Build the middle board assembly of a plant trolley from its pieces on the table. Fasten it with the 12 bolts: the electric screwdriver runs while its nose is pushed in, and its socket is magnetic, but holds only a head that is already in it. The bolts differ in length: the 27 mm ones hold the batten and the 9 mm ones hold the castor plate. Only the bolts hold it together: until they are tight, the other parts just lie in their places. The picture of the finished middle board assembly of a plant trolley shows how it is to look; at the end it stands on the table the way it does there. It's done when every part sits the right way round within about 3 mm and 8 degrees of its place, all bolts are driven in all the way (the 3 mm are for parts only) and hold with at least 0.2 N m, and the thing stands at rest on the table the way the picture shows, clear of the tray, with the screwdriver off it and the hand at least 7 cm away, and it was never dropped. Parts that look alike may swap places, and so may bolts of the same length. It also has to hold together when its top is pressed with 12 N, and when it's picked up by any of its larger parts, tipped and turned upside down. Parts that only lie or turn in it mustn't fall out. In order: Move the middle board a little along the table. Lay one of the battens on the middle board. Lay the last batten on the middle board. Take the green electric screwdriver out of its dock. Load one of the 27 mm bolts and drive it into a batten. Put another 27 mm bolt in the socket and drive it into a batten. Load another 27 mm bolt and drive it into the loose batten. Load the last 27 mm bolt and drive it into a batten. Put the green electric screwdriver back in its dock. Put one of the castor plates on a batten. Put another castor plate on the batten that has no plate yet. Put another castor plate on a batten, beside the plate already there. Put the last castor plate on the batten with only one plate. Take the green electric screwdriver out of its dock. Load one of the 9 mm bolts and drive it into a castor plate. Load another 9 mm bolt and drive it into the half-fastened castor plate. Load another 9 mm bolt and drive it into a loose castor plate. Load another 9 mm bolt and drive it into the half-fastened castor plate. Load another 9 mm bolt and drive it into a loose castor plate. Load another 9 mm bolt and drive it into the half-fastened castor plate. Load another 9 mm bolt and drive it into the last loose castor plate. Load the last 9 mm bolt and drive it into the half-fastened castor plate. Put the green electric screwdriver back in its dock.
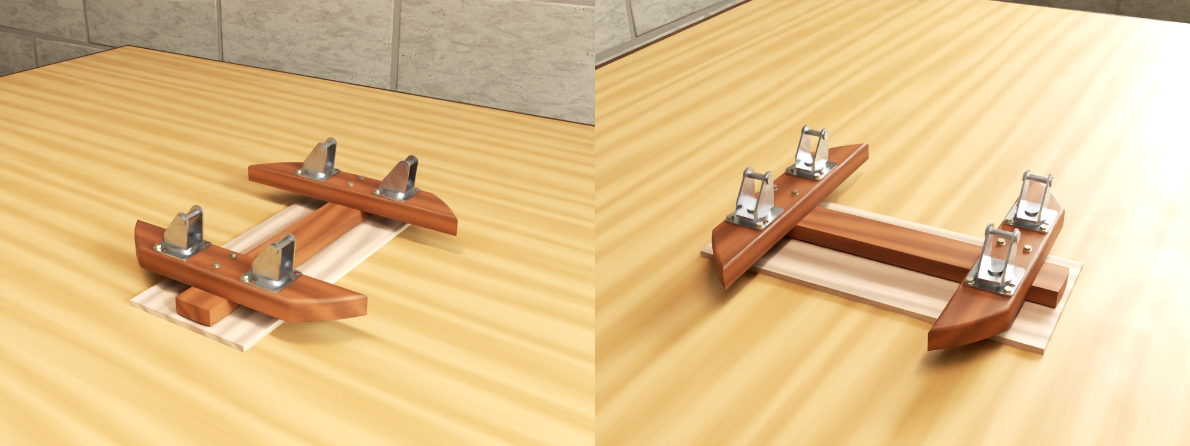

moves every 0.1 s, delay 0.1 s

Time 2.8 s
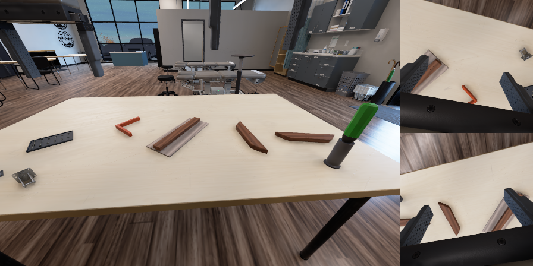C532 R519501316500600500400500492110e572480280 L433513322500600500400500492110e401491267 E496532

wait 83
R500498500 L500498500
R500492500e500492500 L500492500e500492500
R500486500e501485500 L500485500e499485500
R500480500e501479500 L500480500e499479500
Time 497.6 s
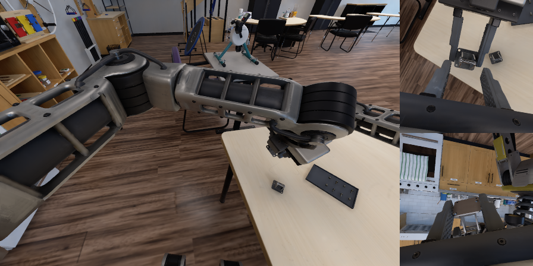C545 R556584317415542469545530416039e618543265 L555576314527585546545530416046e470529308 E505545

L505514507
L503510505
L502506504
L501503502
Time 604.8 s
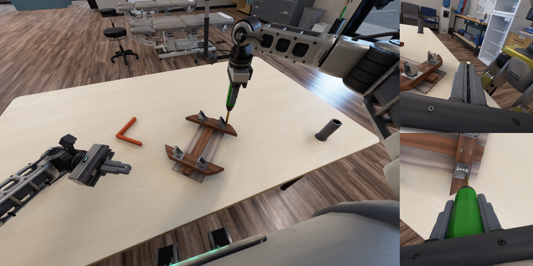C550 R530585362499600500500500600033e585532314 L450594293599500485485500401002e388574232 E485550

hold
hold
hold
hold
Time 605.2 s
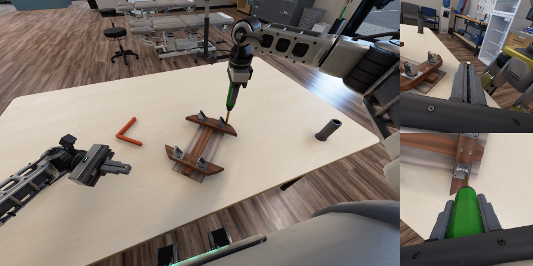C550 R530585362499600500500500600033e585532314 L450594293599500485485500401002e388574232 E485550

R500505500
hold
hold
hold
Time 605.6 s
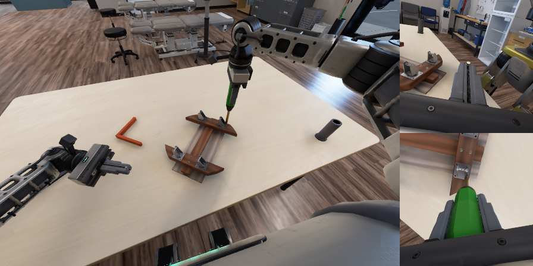C550 R530585362499600500500500600033e584532314 L450594293599500485485500401002e388574232 E485550

R500505500
hold
hold
hold
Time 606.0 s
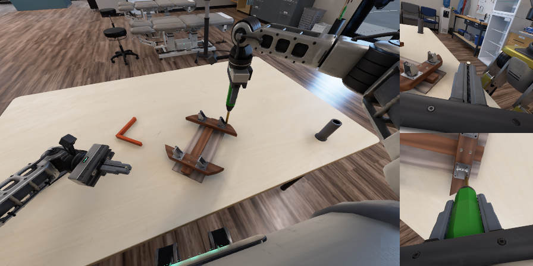C550 R530585362499600500500500600033e584532314 L450594293599500485485500401002e388574232 E485550

R500505500
hold
hold
hold
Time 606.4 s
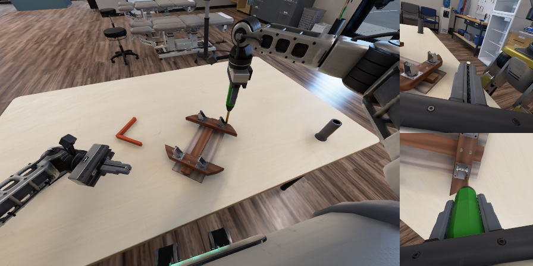C550 R530585362499600500500500600033e584533314 L450594293599500485485500401002e388574232 E485550

hold
hold
hold
hold
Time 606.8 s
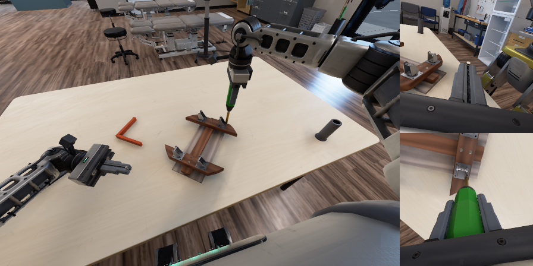C550 R530585362499600500500500600033e584533314 L450594293599500485485500401002e388574232 E485550

hold
hold
hold
hold
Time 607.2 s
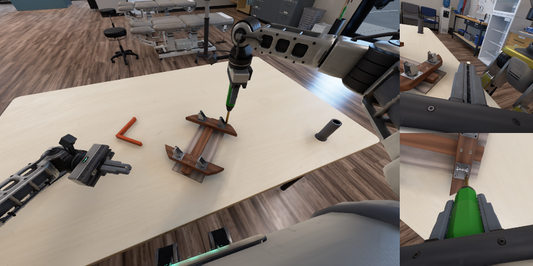C550 R530585362499600500500500600033e584533314 L450594293599500485485500401002e388574232 E485550

hold
hold
hold
hold
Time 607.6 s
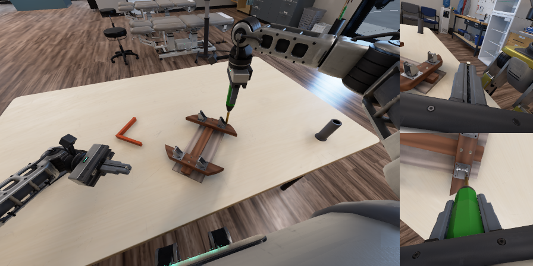C550 R530585362499600500500500600033e584533314 L450594293599500485485500401002e388574232 E485550

hold
hold
hold
hold
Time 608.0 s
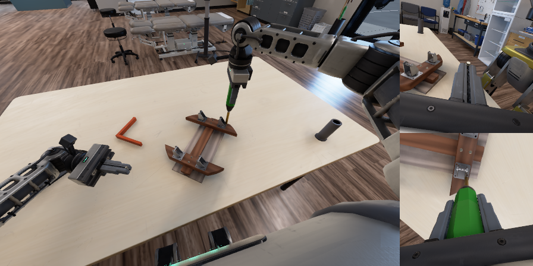C550 R530585362499600500500500600033e584533314 L450594293599500485485500401002e388574232 E485550

hold
hold
hold
hold
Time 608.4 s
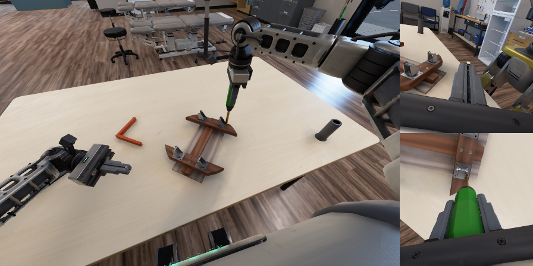C550 R530585362499600500500500600033e584533314 L450594293599500485485500401002e388574232 E485550

hold
hold
hold
hold
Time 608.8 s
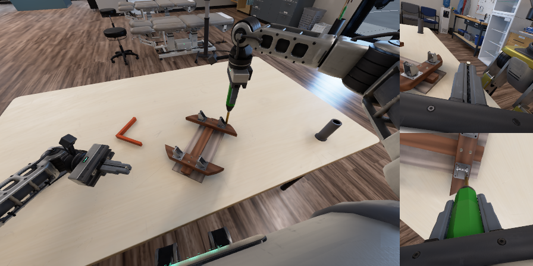C550 R530585362499600500500500600033e584533314 L450594293599500485485500401002e388574232 E485550

hold
hold
hold
hold
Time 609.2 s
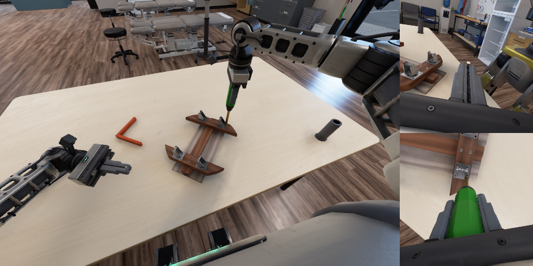C550 R530585362499600500500500600033e584533314 L450594293599500485485500401002e388574232 E485550

hold
hold
hold
hold
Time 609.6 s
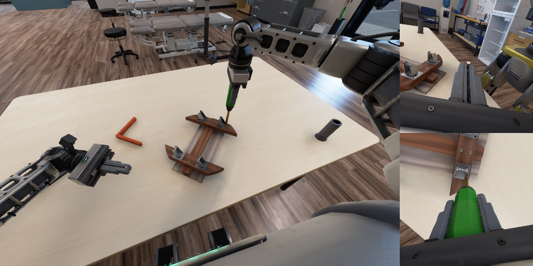C550 R530585362499600500500500600033e584533314 L450594293599500485485500401002e388574232 E485550

R500503499500499500500
R500499499500496500500
R504498498502496504500
R510500494504498509500
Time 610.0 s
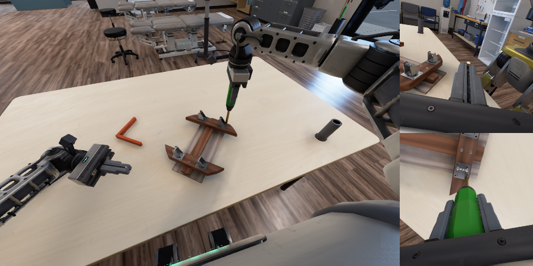C550 R530585361500600501497499600033e584532314 L450594293599500485485500401002e388574232 E485550

R515502491507500513500e538502477
R517503489509500514500
R518504489509500515500
R518505490509500515500
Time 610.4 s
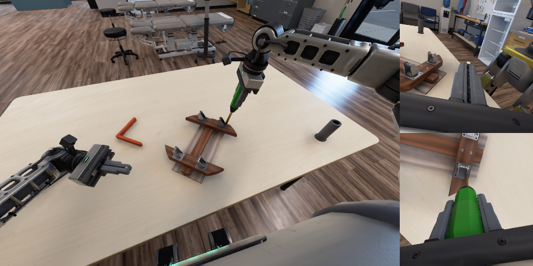C550 R537586357480597512497487599033e604534300 L450595293599500485485500401002e388574232 E485550

R514502492507500512500
R508497495505500507500
R503494498502500503500
R501496499
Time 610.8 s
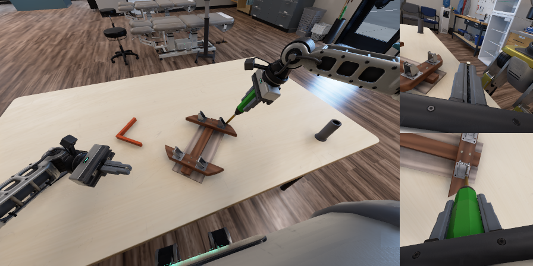C550 R542586354465591521500477597033e612535291 L450595293599500485485500401002e388574232 E485550

hold
hold
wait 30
R500498500
R499495500500500499500
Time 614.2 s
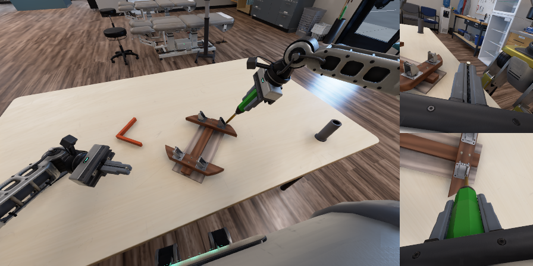C551 R542586354465591521500477597033e612535291 L450595293599500485485500401002e388574232 E485550

R497490502499500498500
R493484504497500495500
R490479505495500493500
R486474503495500491500
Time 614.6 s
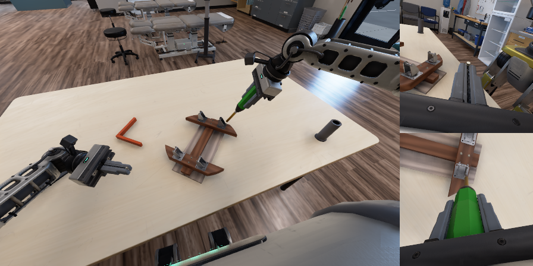C550 R540581355470594518499481598033e607533297 L450595293599500485485500401002e388574232 E485550

R481472498495500491500
R474475490495501493500
R468480483496502494500
R463484475497502495500
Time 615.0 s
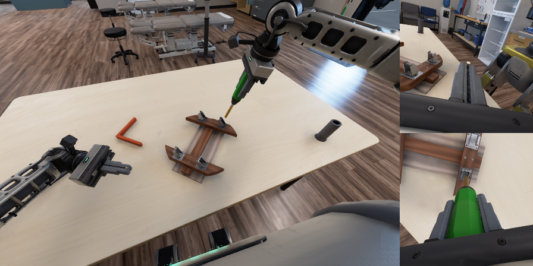C551 R531571353481598511498489599033e597529306 L450595293599500485485500401002e388574232 E485550

R459486470498502497500e476489516
R458487468498502498500 Le499501500
R459488468498502498500e470489515
R459489468498502497500
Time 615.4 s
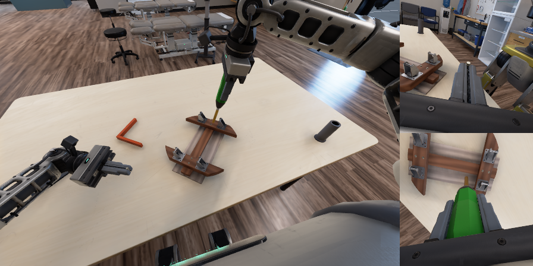C550 R512567344487599508501492600033e584527317 L449596297599500484484500401002e387576237 E485550

R458487468498502497500
R458488468498502498500 L500500500
R458488469498502498500
R457487469498502498500
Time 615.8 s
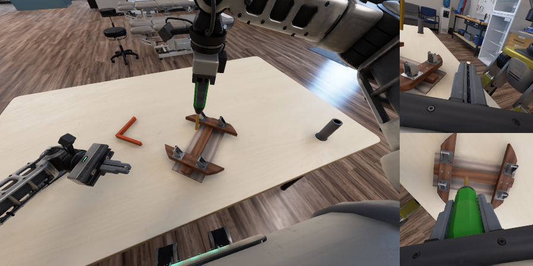C550 R495560327491599506503495600033e568519318 L450593293599500485485500401002e388574232 E485550

R457487468498502497500
R458487469498502497500
R458488469498502498500
R459489469499502498500
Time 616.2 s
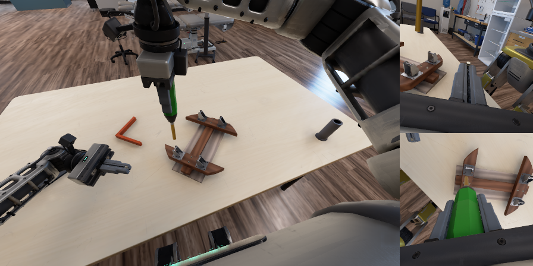C550 R477554313496600503506498600033e547514319 L450593293599500485485500401002e388574232 E485550

R460490468499502498500
R462492470499502498500
R465496472498502499500
R471500477
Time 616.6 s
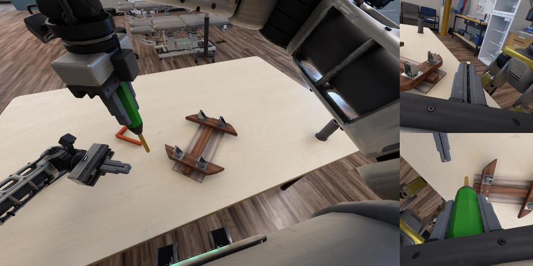C550 R462551301499600501509499600033e531510315 L450593293599500485485500401002e388574232 E485550

R478502482
R487503489
R493503494
R497501498500500500500
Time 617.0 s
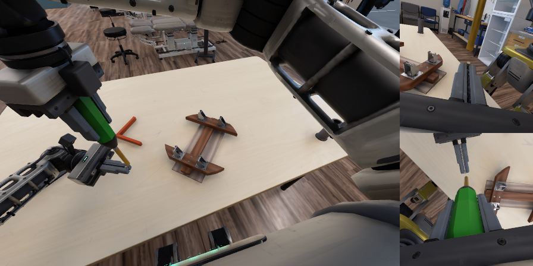C550 R452552293500600500510500599033e521510311 L450593293599500485485500401002e388574232 E485550

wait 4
R500499500
hold
hold
hold
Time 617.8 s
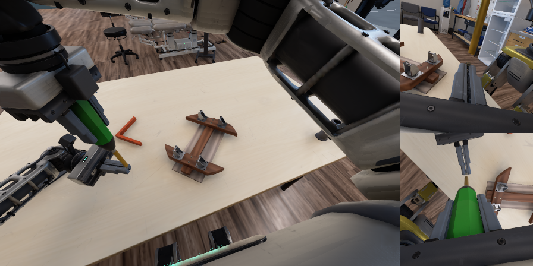C550 R451553293500600500510500599033e520510310 L450593293599500485485500401002e388574232 E485550

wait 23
R500499500
R499500501
R497502501
R496504501
R496504501
R498503501
